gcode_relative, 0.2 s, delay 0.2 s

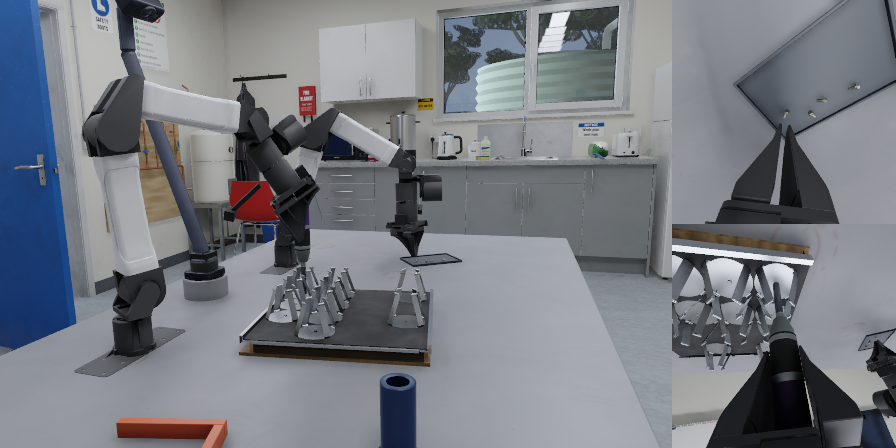R 249 -25 155, 48 27 -83, -47 88 1, 33. L 407 396 33, 4 -7 -100, 98 -19 5, 7. Camera 672 -941 344, -34 93 -16, 94 34 -3

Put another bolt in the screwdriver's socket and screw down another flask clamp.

T1 G91 G1 X0.0 Y0.0 Z0.0 A0.0 B0.0 C0.0 S22.9
